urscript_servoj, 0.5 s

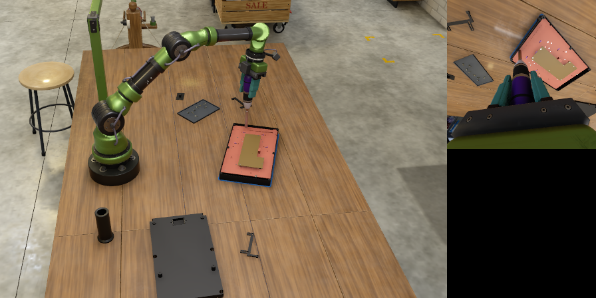R joints -19 45 3 53 -40 112 135, 483 173 941, -15 -9 -98, 50 -86 0, 39. Camera 143 -1389 1902, 13 78 -61, 99 -14 3
servoj([-0.3286, 0.7923, 0.0588, 0.9292, -0.7037, 1.9483, 2.3591])
rq_move(150)

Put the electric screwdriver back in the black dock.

servoj([-0.3295, 0.7837, 0.0569, 0.9330, -0.7052, 1.9518, 2.3563])
rq_move(253)
